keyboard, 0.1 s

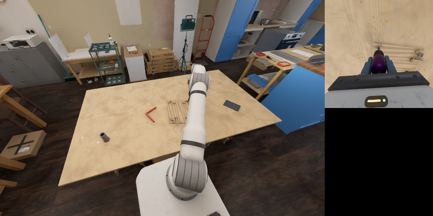R 273 653 816, 1 100 1, 25 1 -97, 35. Base. Head -19 48. Camera 824, 0 74 67, 100 0 0

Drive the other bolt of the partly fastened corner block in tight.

> f1 x35
